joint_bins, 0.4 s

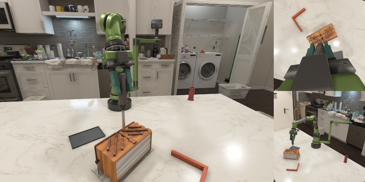R joints 21 10 -29 93 -3 72 -55, 339 -300 278, 33 -11 -94, -33 -94 0, 33. Camera 634 -599 417, -59 74 -33, 78 62 0

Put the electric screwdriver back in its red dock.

130 128 129 122 127 137 116 1
